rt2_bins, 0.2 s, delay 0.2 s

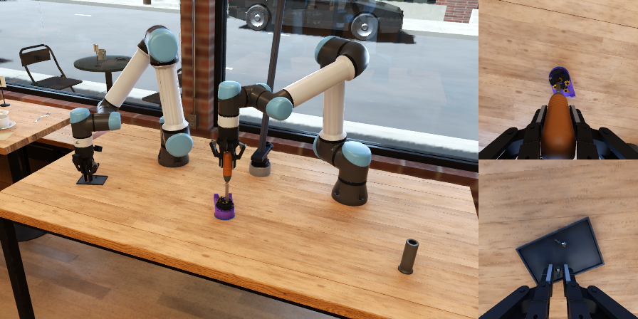R 403 -650 791, 0 0 -100, 8 100 0, 14. L 388 -15 982, -1 0 -100, 17 -99 -1, 35. Camera 1699 484 1664, -85 -30 -43, -35 94 4

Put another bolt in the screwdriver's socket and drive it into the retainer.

0 128 128 128 128 128 128 213 128 128 128 128 128 128 181
